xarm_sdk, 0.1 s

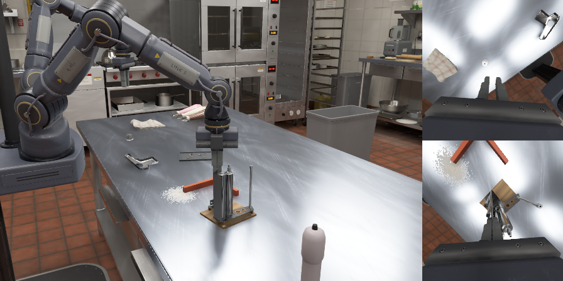R 471 -493 147, 2 2 -100, 87 -49 0, 0. L 431 330 280, 1 0 -100, -71 -71 0, 13. Base. Camera 32 -1340 529, 42 86 -30, 89 -45 0
right.set_servo_cartesian([471.0, -493.2, 147.4, 179.8, -1.4, 60.8])
right.set_gripper_position(4)
left.set_servo_cartesian([430.8, 330.1, 279.7, -179.9, -0.3, -45.1])
left.set_gripper_position(102)
base.move(0.0, 0.0, 0.0)

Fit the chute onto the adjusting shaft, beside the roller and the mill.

right.set_servo_cartesian([472.6, -492.8, 146.4, 180.4, -1.4, 58.5])
right.set_gripper_position(0)
left.set_servo_cartesian([431.1, 330.0, 279.4, -179.9, -0.3, -45.1])
base.move(0.0, 0.1, 0.0)
